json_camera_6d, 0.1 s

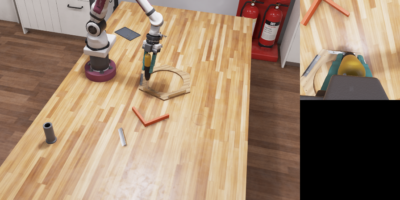R -12 -151 1612, -18 88 45, -84 -37 39, 31. Camera 1107, 2 -75 -66
{"arm": {"position": [-0.012, -0.151, 1.612], "rotation": [-0.509, 0.309, -0.804, -0.843, -0.369, 0.392], "gripper": 0.031}}

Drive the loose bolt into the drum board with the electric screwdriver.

{"arm": {"position": [-0.011, -0.148, 1.613], "rotation": [-0.506, 0.313, -0.804, -0.843, -0.379, 0.383], "gripper": 0.021}}
